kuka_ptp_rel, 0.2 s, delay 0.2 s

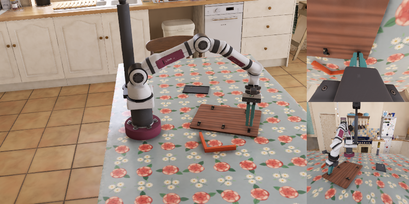R joints -2 62 65 -44 77 -75, 483 -68 36, -15 -35 -92, 92 -38 0, 6. Camera 45 -1306 819, 1 89 -46, 100 -4 -7

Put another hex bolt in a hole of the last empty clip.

PTP_REL {A1 0.00, A2 0.13, A3 -0.04, A4 0.02, A5 -0.10, A6 0.08}
GRIP(0.1)
